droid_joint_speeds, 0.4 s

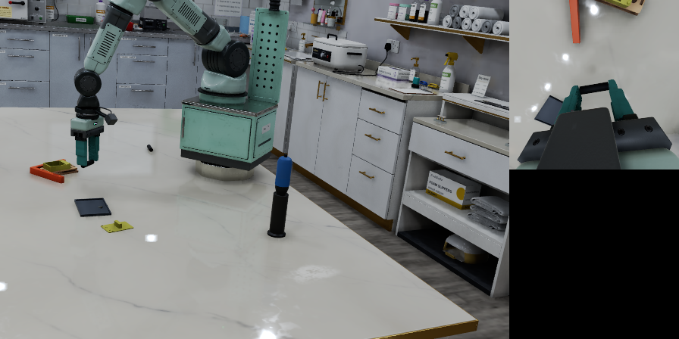R joints 25 49 -10 109 21 24 36, 383 -270 83, 0 2 -100, -100 -5 0, 48. Camera 1778 732 598, -90 -32 -29, -36 93 10

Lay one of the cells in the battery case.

[0.38, 0.15, -0.09, -0.33, 0.04, 0.20, 0.20, 0.52]
